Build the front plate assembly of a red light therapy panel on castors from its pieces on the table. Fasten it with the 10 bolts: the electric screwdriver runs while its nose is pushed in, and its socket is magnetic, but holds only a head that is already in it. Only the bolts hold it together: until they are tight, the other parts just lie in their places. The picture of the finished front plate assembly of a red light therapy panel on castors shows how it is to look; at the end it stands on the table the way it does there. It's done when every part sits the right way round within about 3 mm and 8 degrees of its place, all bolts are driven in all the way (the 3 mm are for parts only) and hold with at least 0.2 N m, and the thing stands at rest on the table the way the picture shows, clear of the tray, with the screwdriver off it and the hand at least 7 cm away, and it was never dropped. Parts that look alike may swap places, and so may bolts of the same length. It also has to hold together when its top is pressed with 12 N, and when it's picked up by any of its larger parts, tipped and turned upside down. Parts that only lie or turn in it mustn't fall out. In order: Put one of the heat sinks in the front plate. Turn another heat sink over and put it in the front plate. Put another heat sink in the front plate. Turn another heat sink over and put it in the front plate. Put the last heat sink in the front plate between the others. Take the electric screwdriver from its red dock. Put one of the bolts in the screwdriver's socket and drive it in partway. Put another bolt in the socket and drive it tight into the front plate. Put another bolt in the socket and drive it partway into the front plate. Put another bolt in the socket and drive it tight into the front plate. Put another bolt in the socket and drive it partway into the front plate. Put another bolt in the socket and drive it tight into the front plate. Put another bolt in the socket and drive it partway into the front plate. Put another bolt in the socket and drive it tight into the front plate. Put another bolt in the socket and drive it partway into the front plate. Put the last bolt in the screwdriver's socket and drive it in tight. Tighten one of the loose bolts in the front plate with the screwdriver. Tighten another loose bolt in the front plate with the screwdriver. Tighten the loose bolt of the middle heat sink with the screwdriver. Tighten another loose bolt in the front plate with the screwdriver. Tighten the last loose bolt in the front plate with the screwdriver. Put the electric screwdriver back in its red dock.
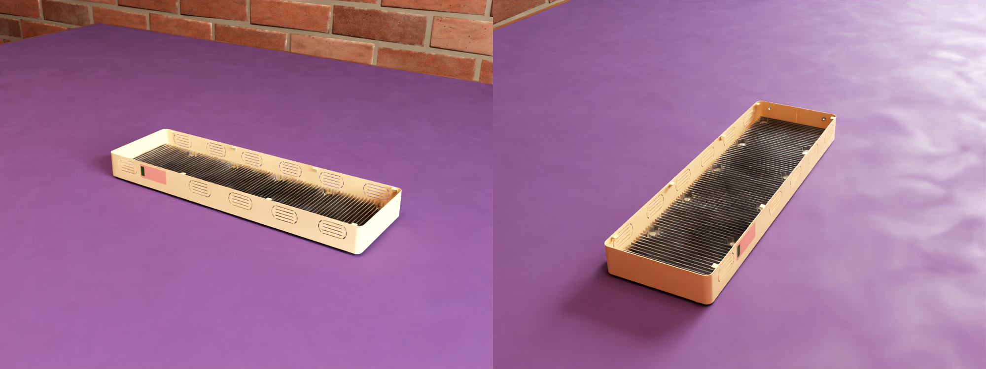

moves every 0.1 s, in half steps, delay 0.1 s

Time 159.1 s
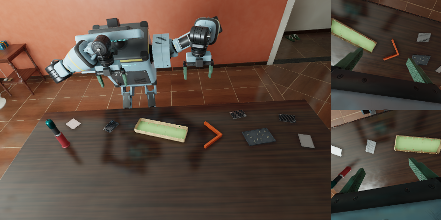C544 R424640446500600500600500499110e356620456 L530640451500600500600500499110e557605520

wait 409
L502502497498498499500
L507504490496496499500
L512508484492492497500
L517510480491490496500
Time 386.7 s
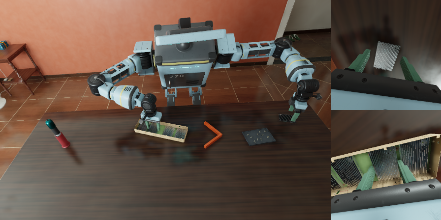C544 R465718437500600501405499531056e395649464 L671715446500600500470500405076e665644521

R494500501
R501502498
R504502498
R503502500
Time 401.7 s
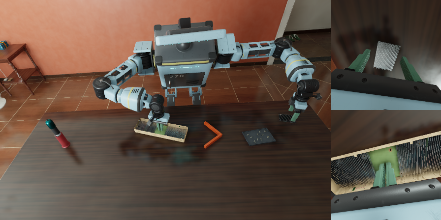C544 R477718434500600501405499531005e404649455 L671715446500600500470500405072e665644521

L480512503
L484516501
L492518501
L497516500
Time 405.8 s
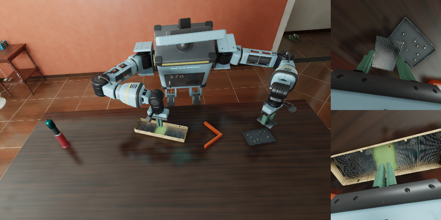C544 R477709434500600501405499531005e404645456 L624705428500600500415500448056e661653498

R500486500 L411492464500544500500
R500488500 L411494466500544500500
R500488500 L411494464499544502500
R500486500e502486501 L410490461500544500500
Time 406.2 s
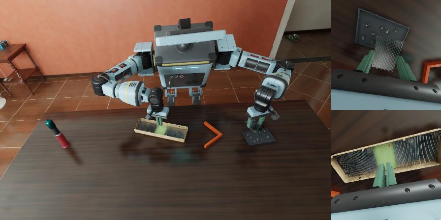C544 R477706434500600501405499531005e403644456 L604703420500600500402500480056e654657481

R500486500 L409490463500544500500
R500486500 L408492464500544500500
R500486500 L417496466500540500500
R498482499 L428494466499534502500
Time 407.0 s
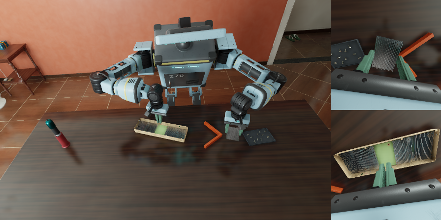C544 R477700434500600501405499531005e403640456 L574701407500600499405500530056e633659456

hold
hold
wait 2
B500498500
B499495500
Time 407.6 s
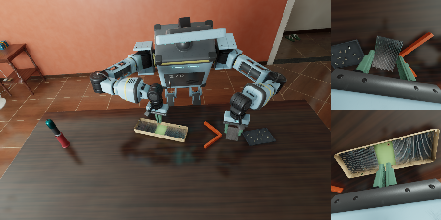C544 R476700433500600501405499531005e403640456 L574701407500600500405500530056e632659456

R499500502 B498492500
B497489500
B496485500
B495482501
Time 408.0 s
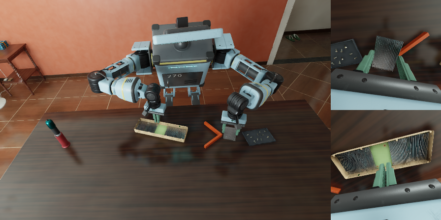C544 R473700435500600501405499531005e400640457 L570701408500600500405500530056e629659457

B494479501
B494477500
B493474500
B492472501
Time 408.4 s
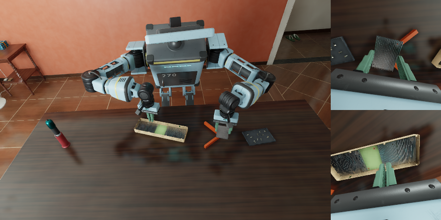C544 R463700437500600501405499531005e391640460 L560701411500600500405500530056e620659459

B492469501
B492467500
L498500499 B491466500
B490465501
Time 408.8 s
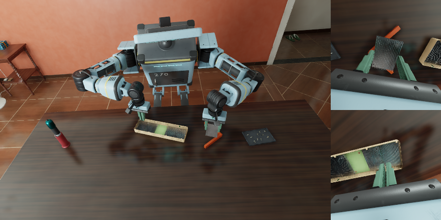C544 R449700441500600501405499531005e378640463 L547701415500600500405500530056e607659463

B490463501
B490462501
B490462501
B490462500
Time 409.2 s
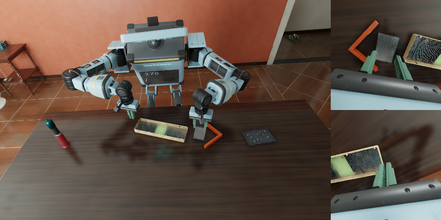C544 R433700445500600501405499530005e362640467 L530701420500600500405500530045e591659468

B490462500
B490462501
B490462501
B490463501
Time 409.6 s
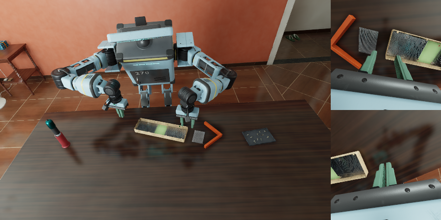C544 R417700450500600501405499530005e345640471 L514701424500600500405500530045e574659472

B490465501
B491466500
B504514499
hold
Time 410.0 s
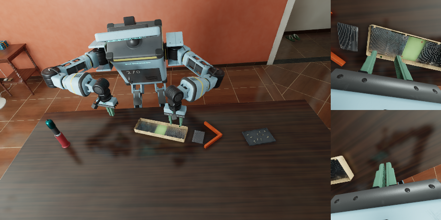C544 R401700454500600500405500530005e329640476 L499700428501600499404501530045e558659477

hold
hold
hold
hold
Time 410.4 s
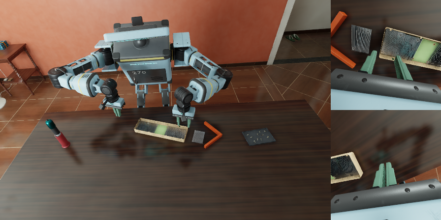C544 R412700452499600501405499530005e338640473 L509701426500600499404500529045e567659475

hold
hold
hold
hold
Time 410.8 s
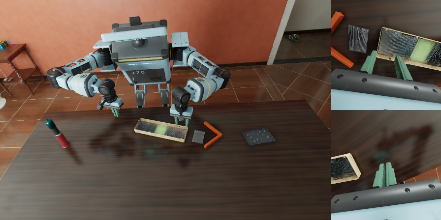C544 R411700452500600501405499530005e337640474 L508701426500600500404500530045e566659475

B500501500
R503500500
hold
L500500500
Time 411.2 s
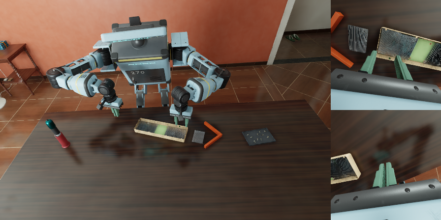C544 R411700452500600501405499530005e337640474 L508701426500600500405500530045e566659475

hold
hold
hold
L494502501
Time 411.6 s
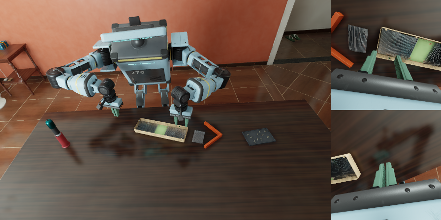C544 R411700452500600501405499530005e337640474 L508701426500600500405500530045e566659475

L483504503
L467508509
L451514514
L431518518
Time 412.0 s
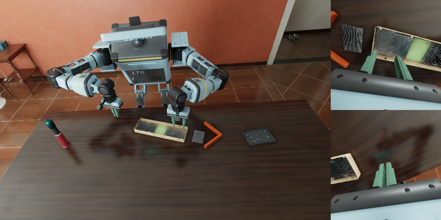C544 R411700452500600501405499530005e337640474 L503702427500600499405500530045e564660474

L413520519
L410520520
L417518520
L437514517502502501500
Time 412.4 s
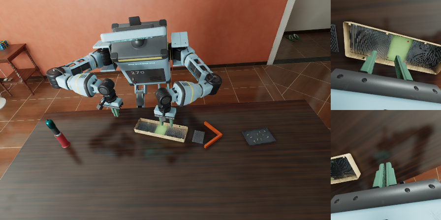C544 R411700452500600501405499530005e337640474 L485706431500600500405501530045e553664467

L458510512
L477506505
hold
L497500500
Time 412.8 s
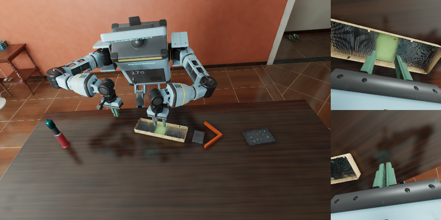C544 R411700452500600501405499530005e337640474 L476708434500600500405500531045e546665464

hold
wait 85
L504500498500500500531
R494500501 L513500495
R487498501 L527498492
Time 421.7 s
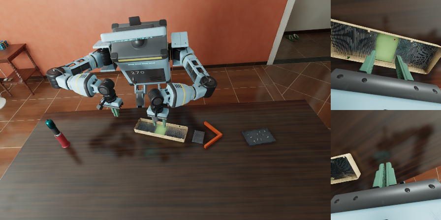C544 R411700452500600501405499530005e337640474 L477708433500600500405500531055e546666464

R478496499 L545498488
R471494499 L562498482
R466492500 L579500475
R461492499 L590500470
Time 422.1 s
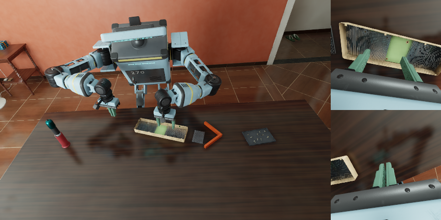C544 R405699452500600501405500530005e333640477 L488708430500600500405500531076e553665467

R460492498 L591500471
R460490498 L591500471
R458490500 L592500474
R460492501 L591500476
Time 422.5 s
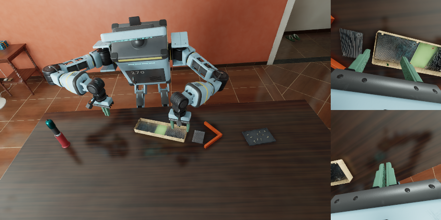C544 R396697451500600501405500530005e327640483 L508708424500600500405500531076e564663474

R461494499 L587500474e533484526
R461494499 L579504475
R458492500 L560510481
R460490501 L542520488
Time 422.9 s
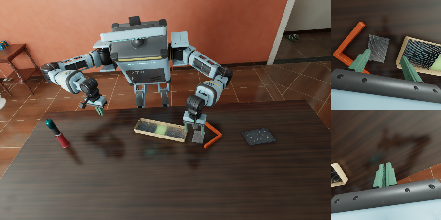C544 R388695451500600501405500530005e322640489 L526708418500600500405499531076e571661480

R466490500 L523524495
R471494499 L508526499
R480496498 L503522500
R488498499 L500514500
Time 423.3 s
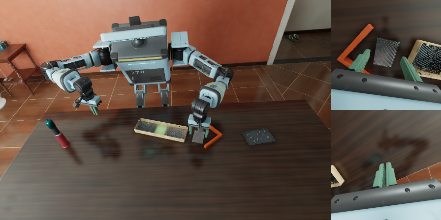C544 R380694451500600501405500530005e318641495 L531714417500600500405500531076e573662482

hold
hold
hold
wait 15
L500502500500500500492
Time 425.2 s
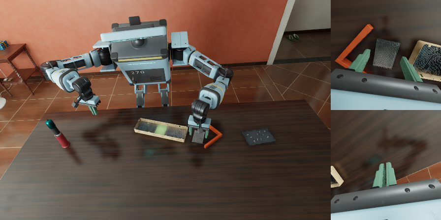C544 R379693451500600501405499530005e317641496 L531715417500600500405500531076e573663482

L500502503
L501504506500498500500
L503508510
L503512510
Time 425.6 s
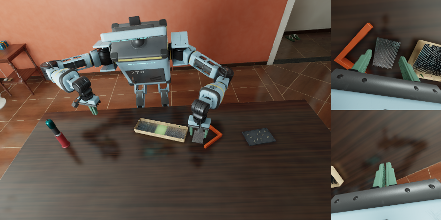C544 R379693451500600501405499530005e317641496 L531715418500600500405500530068e573663482

L503516507
L500518503
L500514500
L500510500
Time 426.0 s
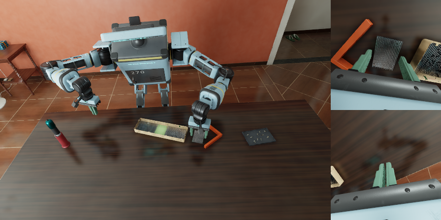C544 R379693451500600501405499530005e317641496 L531719419500600500405500530068e574664484

hold
hold
L500500500498498499477
hold
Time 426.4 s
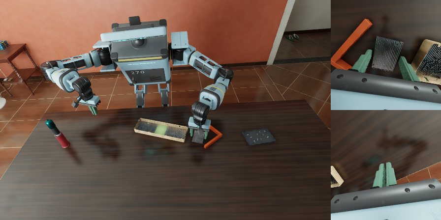C544 R379693451500600501405499530005e317641496 L531720419500600500404500529068e574665484

L500500500500500500500
L500500500
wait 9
L500498500
L500492500
L500484500
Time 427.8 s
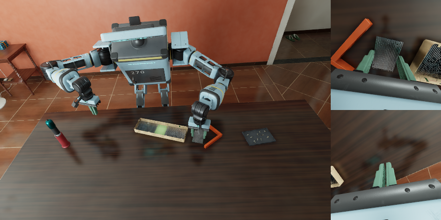C544 R379693451500600501405499530005e317641496 L531720419500600500404500529056e574665484

L499472502
L495460504
L486450510
L472446515
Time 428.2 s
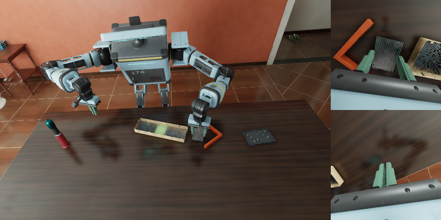C544 R379693451500600501405499530005e317641496 L531714420500600500404500529056e574663483

L454450524
L436458528
L420474527
L411486522
